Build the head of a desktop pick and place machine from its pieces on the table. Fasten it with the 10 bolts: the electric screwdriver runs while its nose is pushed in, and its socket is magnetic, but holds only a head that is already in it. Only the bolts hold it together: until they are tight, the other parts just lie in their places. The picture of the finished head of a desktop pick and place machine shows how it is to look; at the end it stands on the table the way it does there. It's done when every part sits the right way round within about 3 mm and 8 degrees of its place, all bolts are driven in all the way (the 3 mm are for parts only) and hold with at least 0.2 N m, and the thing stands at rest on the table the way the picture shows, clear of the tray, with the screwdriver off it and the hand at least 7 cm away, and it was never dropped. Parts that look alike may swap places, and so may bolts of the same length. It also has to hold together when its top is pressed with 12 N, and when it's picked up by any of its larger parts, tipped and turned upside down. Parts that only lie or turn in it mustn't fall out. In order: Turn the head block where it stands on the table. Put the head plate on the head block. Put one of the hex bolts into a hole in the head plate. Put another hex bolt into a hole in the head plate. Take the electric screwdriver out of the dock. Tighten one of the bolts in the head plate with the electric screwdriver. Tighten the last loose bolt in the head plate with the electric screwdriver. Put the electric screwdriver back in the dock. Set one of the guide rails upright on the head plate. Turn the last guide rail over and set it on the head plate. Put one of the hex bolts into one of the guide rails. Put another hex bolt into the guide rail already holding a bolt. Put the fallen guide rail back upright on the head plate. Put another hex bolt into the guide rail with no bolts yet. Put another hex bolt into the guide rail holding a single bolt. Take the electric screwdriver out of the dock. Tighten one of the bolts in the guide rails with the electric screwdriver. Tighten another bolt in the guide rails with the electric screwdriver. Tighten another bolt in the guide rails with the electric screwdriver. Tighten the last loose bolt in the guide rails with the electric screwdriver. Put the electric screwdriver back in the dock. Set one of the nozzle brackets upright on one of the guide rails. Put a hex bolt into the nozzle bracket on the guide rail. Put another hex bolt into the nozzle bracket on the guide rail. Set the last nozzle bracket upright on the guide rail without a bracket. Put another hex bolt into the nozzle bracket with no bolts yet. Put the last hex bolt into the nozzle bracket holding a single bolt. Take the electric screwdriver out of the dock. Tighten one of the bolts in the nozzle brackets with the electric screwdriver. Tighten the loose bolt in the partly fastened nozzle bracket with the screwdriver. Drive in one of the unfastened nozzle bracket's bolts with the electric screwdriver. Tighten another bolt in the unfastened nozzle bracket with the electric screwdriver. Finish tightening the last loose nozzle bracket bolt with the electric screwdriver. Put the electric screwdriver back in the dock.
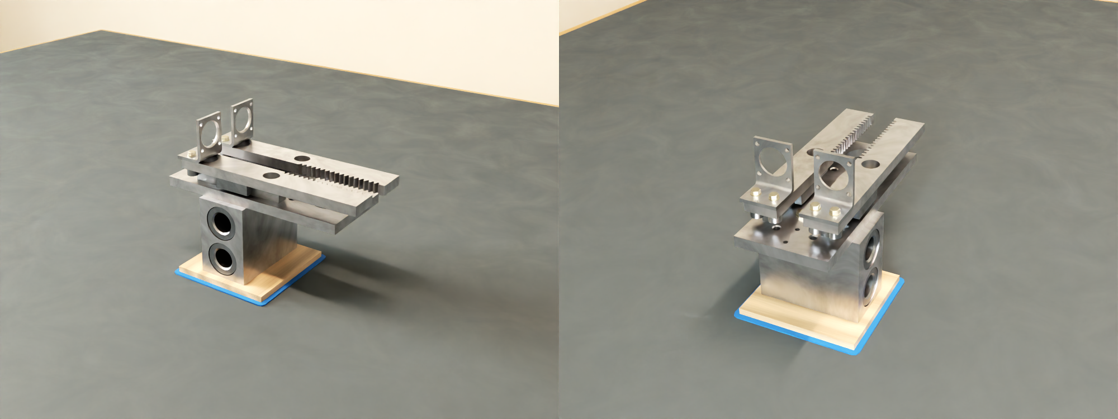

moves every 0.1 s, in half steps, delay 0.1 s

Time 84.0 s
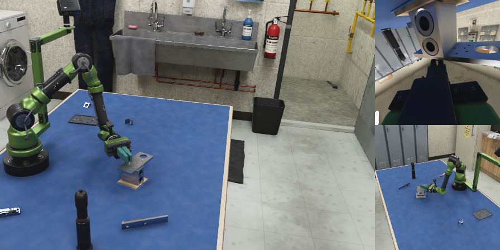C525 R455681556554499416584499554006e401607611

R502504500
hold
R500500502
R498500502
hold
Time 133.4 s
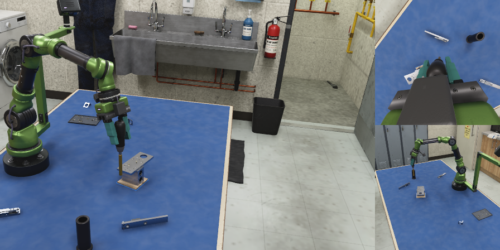C525 R456641519527594481438502422040e372581569

R505500607500486500500
R502502602498484500500
R501506596498484500500
R499512588498486500500
R496524572498488500500
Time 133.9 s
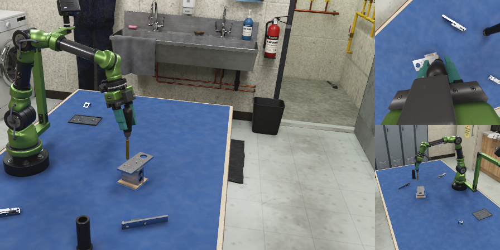C525 R457642547530594484449501414040e365578575

R497536547
R498540523500496500500
R500528508500498500500
R498514502
hold
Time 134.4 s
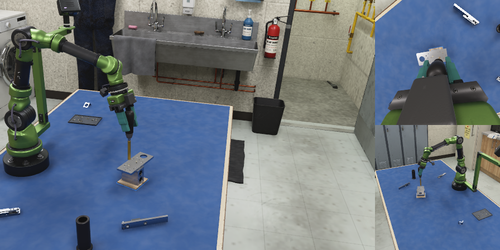C525 R457650556530594484454500411040e364578576

hold
hold
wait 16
R500504500
R498512502
R496514503
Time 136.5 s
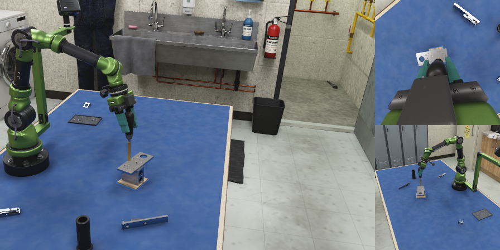C525 R457651556530594484454500411040e364578576

R496512501
R498510500
R498508500
R498508500
R498508500
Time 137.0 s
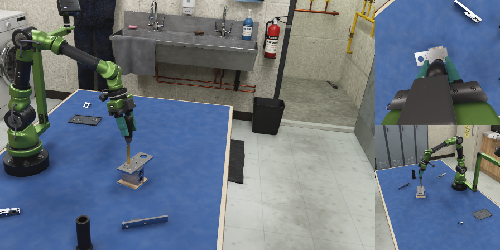C525 R456655556531594484454500411040e365578576

R498510500
R498514500
R498514500
R498514500
hold
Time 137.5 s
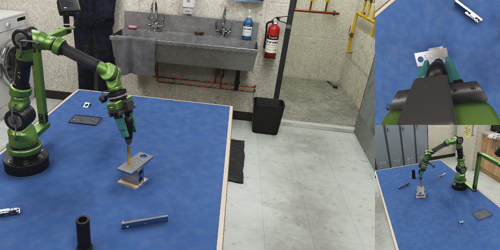C525 R456655556531594484454500411040e365578576

R498514498
hold
hold
R498510500
hold
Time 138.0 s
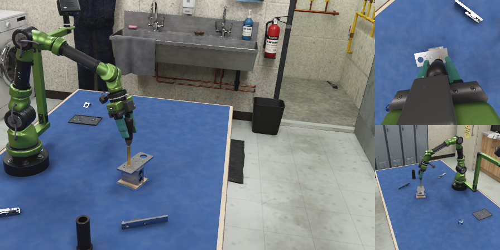C525 R456656556531594484454500411040e365578576

R500510502
hold
hold
R498510500
hold
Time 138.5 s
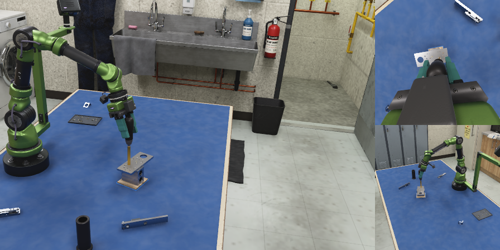C525 R456656556531594484454500411040e365578576

hold
R498510500
hold
hold
R498510500
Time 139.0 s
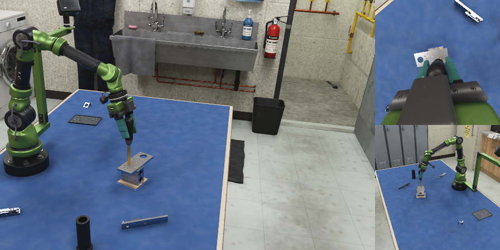C525 R456656556531594484454500411040e365578576

R498512500
hold
hold
hold
hold
